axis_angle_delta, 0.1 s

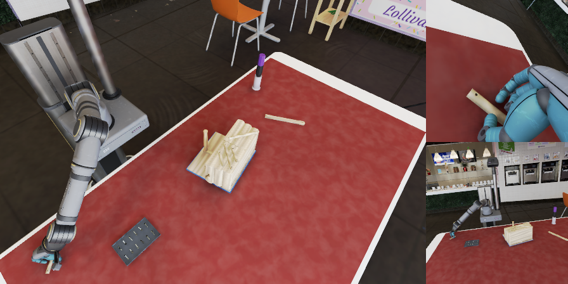R 381 -427 0, 11 -11 -99, -72 -69 0, 11, tips 14 23 90, 14 56 92, 6 37 62. Base. Camera 922 -210 946, -41 46 -79, 74 67 1

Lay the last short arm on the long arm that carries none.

position: 0.0 0.0 -0.3; gripper: 1.1; thumb: 0.0 0.0 0.0; index: 0.0 0.0 0.0; middle: 0.0 0.0 0.0
